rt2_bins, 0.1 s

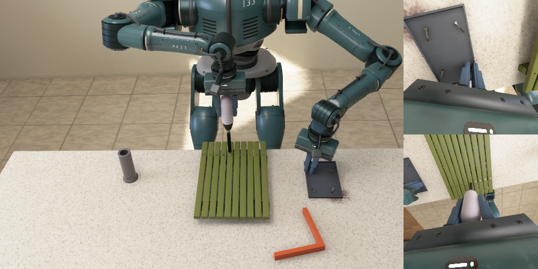R 412 2 208, 0 1 -100, 3 -100 -1, 34. L 446 244 18, 0 -14 -99, -40 -91 13, 6. Base. Camera 1444 103 988, -76 -13 -64, -10 99 -9

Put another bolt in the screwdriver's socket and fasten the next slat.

0 128 128 127 128 128 128 254 128 128 128 128 128 128 255 128 128 128
